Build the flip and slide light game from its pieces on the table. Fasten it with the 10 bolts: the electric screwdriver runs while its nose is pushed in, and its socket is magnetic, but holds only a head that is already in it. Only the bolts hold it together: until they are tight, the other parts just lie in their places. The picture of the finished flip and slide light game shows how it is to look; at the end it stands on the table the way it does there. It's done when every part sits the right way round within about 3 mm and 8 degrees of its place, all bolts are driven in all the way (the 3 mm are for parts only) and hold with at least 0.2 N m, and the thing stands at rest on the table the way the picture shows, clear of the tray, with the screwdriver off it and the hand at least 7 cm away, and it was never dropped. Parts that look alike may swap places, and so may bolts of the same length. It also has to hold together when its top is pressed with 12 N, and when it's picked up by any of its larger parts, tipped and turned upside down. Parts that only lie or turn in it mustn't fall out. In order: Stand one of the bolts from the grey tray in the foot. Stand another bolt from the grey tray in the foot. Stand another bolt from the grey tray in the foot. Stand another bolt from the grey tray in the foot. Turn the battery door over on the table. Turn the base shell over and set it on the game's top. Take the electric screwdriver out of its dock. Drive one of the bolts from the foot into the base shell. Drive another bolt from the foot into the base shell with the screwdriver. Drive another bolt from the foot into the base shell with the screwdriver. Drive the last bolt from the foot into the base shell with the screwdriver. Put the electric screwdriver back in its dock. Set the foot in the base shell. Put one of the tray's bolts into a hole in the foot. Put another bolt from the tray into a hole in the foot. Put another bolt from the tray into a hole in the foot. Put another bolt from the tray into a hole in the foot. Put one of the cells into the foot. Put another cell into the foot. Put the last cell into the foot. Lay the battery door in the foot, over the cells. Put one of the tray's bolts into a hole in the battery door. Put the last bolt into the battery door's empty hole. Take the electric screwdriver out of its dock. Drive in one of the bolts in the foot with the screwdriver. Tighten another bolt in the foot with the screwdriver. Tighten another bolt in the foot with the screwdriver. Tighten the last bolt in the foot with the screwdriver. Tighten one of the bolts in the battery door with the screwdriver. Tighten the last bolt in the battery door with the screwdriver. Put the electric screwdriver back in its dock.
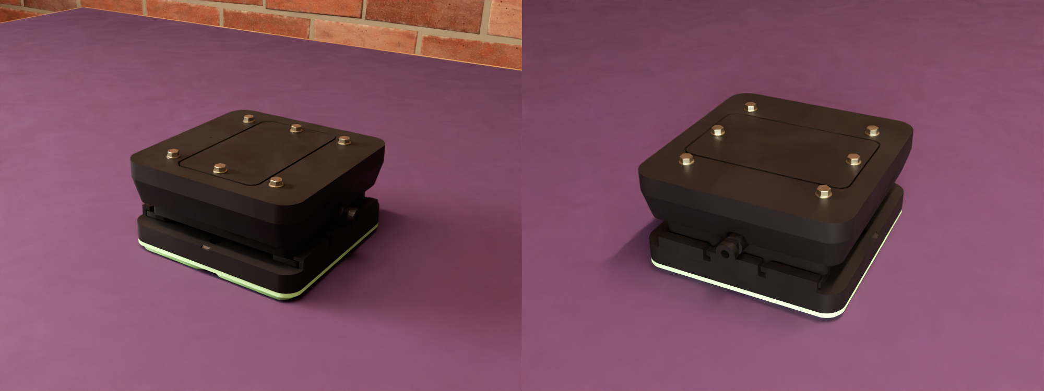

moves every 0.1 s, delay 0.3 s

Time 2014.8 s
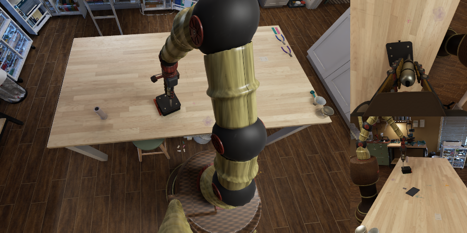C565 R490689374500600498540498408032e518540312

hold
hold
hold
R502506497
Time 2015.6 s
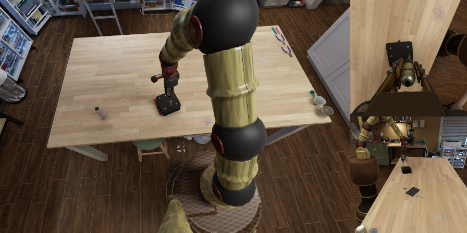C565 R490689374500600498540498408032e518540312

hold
R502506497
hold
R502507497
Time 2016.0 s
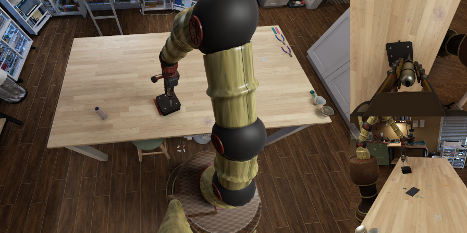C565 R490689374500600498540499408032e518540312

hold
R502507497
hold
R502507497
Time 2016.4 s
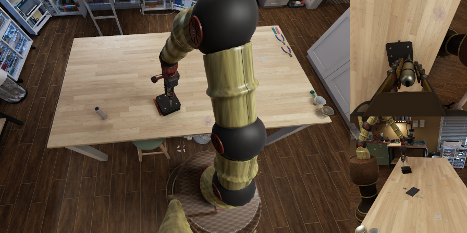C565 R490690374499600498540499408032e518540313

R502507496
hold
hold
R502507497
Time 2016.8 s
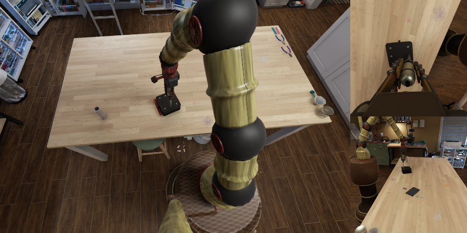C565 R490690374499600498540499408032e518540313

hold
hold
hold
hold
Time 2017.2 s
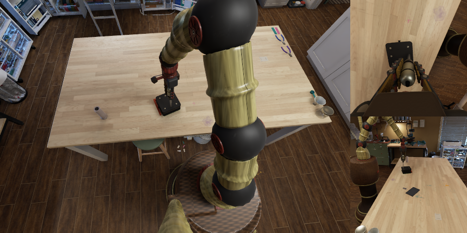C565 R490690374500600498540499408032e518540313

hold
hold
hold
hold
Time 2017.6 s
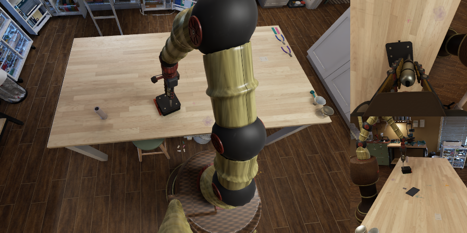C565 R490690374500600498540499408032e518540313

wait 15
R502504497
R502500498
R501497500
R500495502497500499500
R498496508493500497500
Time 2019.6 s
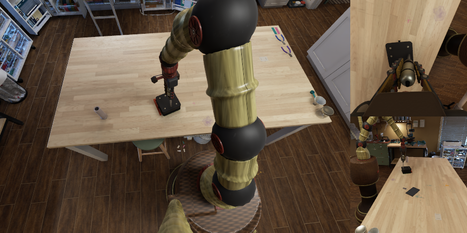C565 R490690374500600498540498408032e518540312

R495498514489501495500
R492500520485501493500
R491504523483500493500
R491507523483500493500
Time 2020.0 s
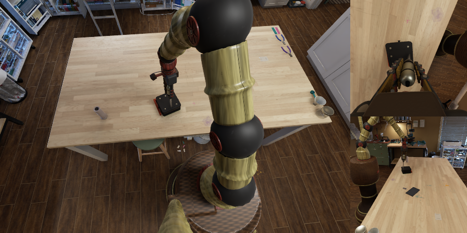C565 R489689377504599488539487409032e516544317

R492510521484500494500
R493509517488500495500
R495505513493500497500
R497497507497500499500
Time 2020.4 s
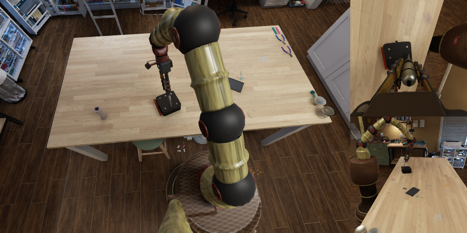C565 R485691386516590460535457417032e509565335

R499492504
R500491502
hold
hold
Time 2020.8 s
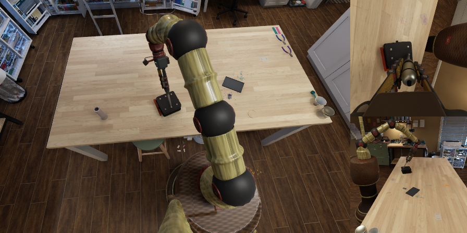C565 R484692390518587453534450420032e507573340

hold
hold
hold
hold
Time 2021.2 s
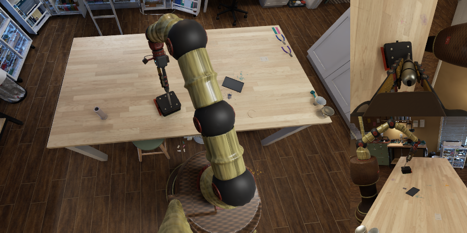C565 R483691391518587454534450420032e507573340

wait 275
R501497499
R501492499
R499484498
R491474497501500500500
R481467495503500501500
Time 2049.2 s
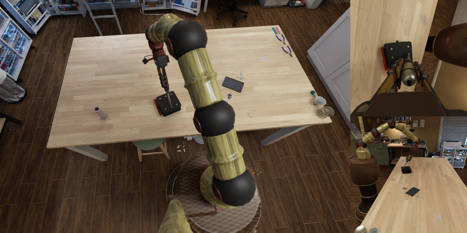C565 R483691391518587453534450420032e507573340

R468467491505500502500
R458472487505500503500
R451478485506500503500
R450483487506500503500
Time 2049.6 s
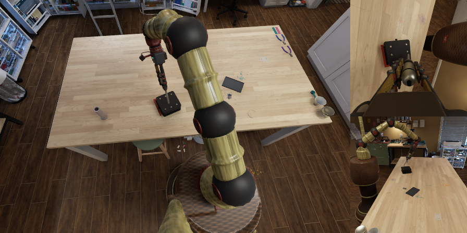C565 R478681389518588456534453419032e505566334

R450487487506500503500
R450490487506500504500
R450492486507500504500
R451493485507500504500
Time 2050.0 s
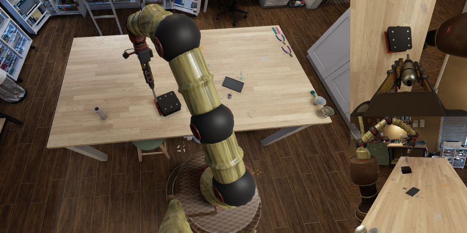C565 R458673384515592464536461415032e497562327

R451494484507500503500
R451493484507501504500
R451495483507501504500
R451496484507500504500
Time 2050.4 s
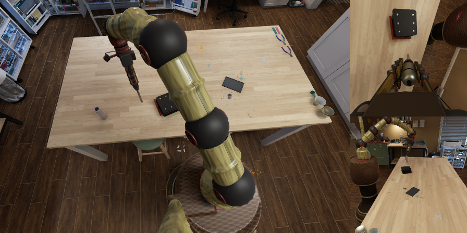C565 R440671380511595472538470412032e491561322

R450497484507500503500
R450496486507500504500
R450497487507500504500
R450497487507500504500
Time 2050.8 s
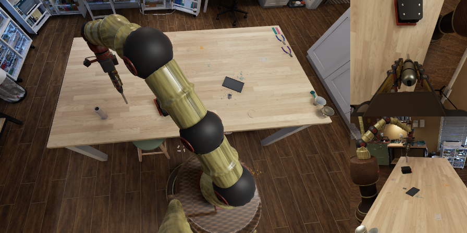C565 R416670373507598483539481410032e481562314

R450498486507500504500
R451499485507500504500
R456502486506500503500
R464503487505500503500
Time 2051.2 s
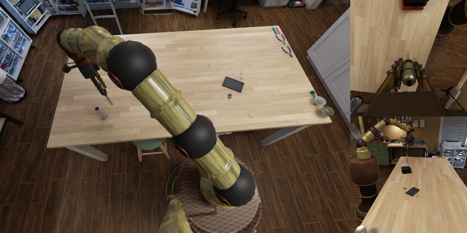C565 R398670369503600491539491408032e474566310

R479503492
R493501496
R501500499501500501500
R502500499
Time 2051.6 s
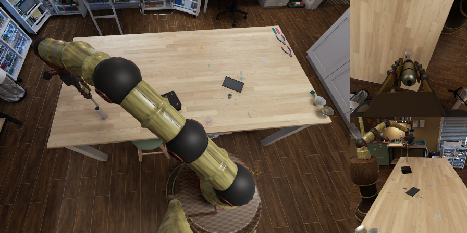C565 R379672364500600499539500408032e466573306

R501499499
R500500498
hold
hold
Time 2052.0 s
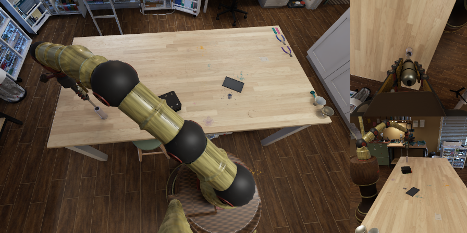C565 R376673363498600501539502408032e464574305

hold
hold
R502497499
hold
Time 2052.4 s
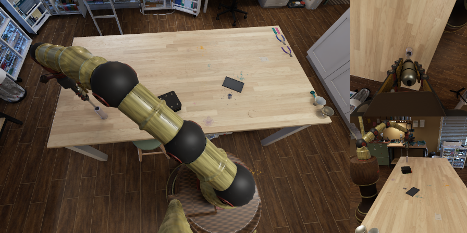C565 R376674363498600501539502408032e464574305

hold
hold
hold
hold
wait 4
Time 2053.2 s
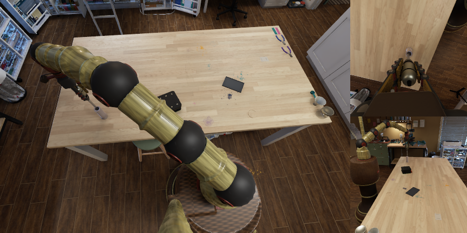C565 R376674363498600501539502408032e464574305

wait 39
R502499499499500500500
R503501500498500499500
R504503500498500499500
R503503501498500499500
R502503499
R502503499
R501502498
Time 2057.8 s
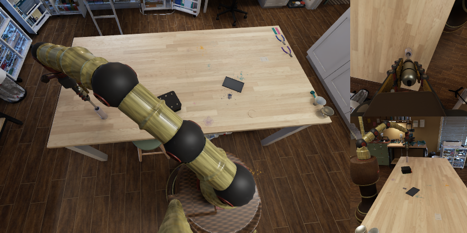C565 R377675363499600499539499408032e464577307

R502503498
R502503499
R501503499
R501502499
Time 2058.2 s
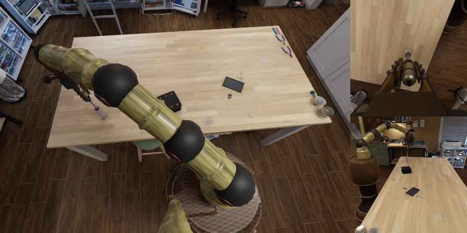C565 R377677363500600498539498408032e463578307

R501502498
hold
hold
hold
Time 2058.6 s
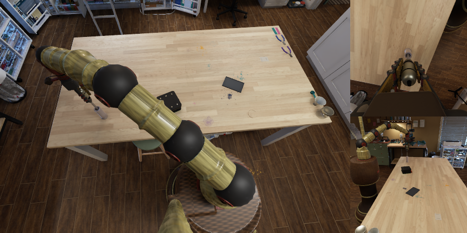C565 R377680363500600498539498408032e463579307

hold
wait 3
R501502499
R501509499
R502518499
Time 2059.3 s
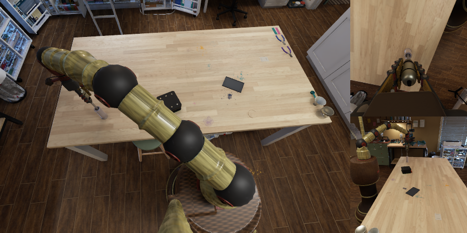C565 R377681363500600498539498408032e462579307

R502525500
R503529500
R502529499
R502523499
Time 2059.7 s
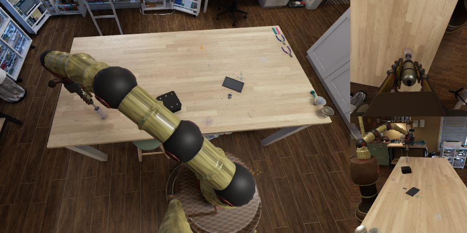C565 R377688363500600498539498408032e461583309

R501517498
R501508499
hold
hold
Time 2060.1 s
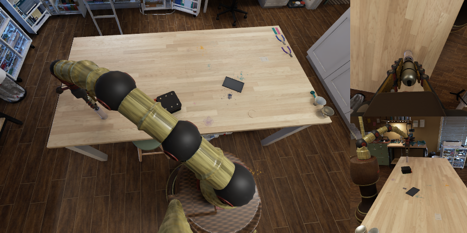C565 R377699363500600498539498408032e459588310

hold
hold
hold
hold
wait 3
